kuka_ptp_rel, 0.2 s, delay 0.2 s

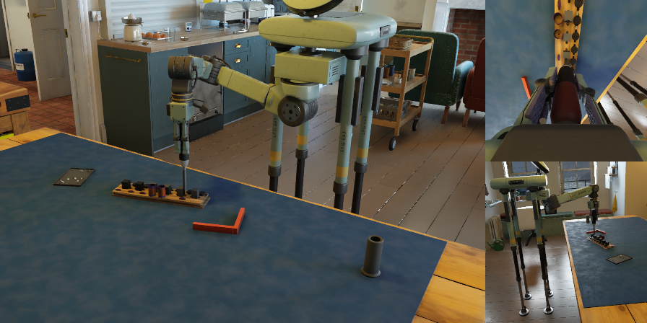R joints 90 103 -73 113 -70 100 -83, 587 -215 192, -1 1 -100, -94 -35 0, 30. Torso joints 613. Base. Camera 1690 680 707, -79 -49 -37, -53 85 2

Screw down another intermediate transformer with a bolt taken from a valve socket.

PTP_REL {A1 0.03, A2 -0.20, A3 -0.29, A4 0.22, A5 -0.28, A6 -0.23, A7 0.06}
GRIP(0.7)
